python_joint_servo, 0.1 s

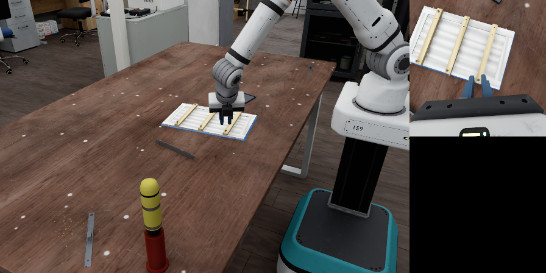R joints 51 41 105 -35 46 128, 306 -447 60, -39 -17 -91, -48 88 3, 15. Torso joints 463. Base. Camera 1252 -32 603, -76 -40 -51, -46 89 0
arm.servo_j([0.887, 0.717, 1.840, -0.611, 0.811, 2.226])
arm.gripper.move(0.015)
torso.move(0.463)
base.move(0.000, 0.000, 0.000)

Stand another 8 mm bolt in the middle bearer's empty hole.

arm.servo_j([0.903, 0.712, 1.867, -0.728, 0.820, 2.051])
